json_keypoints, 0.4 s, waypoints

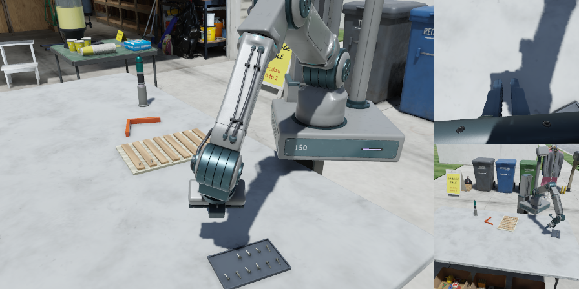R 444 -296 70, -57 -6 -82, -8 100 -2, 11. Base. Camera 1093 -253 556, -89 -5 -44, -6 100 0
{"arm": {"points": [511.7, -288.5, 168.1, 444.8, -311.2, 70.0, 442.4, -280.5, 69.3]}, "base": [0.0, 0.0, 0.000]}

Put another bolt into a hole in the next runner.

{"arm": {"points": [601.7, -213.6, 134.0, 521.9, -259.9, 55.7, 511.2, -231.0, 55.7]}, "base": [0.3, -0.1, 0.000]}
